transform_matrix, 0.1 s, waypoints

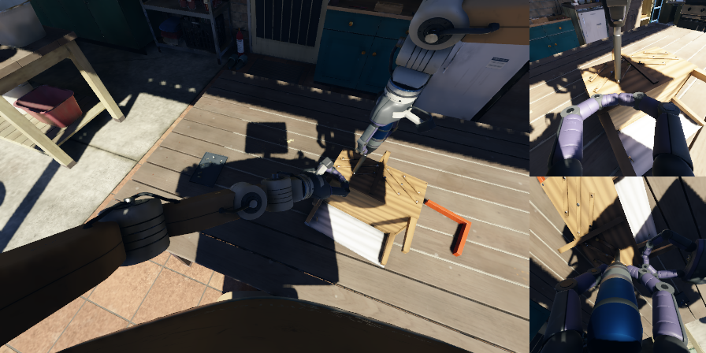R 469 -267 268, -1 0 -100, -50 87 0, 22, tips 0 -20 145, 0 18 146. L 444 -215 176, 47 -80 -38, -86 -50 0, 0, tips 0 7 129, 0 -4 130. Base. Head 0 55. Camera 89 -2 682, 57 0 -82, 0 -100 0
right matrix: -0.867 -0.499 -0.005 0.469 -0.499 0.867 -0.004 -0.267 0.006 0.000 -1.000 0.268; gripper: 0.022; thumb: 0.000 -0.020 0.145; index: 0.000 0.018 0.146
left matrix: 0.193 -0.863 0.466 0.444 -0.328 -0.505 -0.799 -0.215 0.925 0.001 -0.381 0.176; gripper: 0.000; thumb: 0.000 0.007 0.129; index: 0.000 -0.004 0.130
base: 0.000 0.000 0.000
head: 0.000 0.959

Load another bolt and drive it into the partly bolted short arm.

right matrix: -0.867 -0.498 -0.005 0.469 -0.498 0.867 -0.003 -0.267 0.006 -0.001 -1.000 0.267; gripper: 0.008; thumb: 0.000 0.001 0.135; index: 0.000 -0.011 0.131
left matrix: 0.194 -0.864 0.465 0.444 -0.328 -0.504 -0.799 -0.216 0.925 0.003 -0.381 0.176; thumb: 0.000 0.004 0.128; index: 0.000 0.001 0.127
base: 0.000 0.000 0.001
head: -0.006 0.949
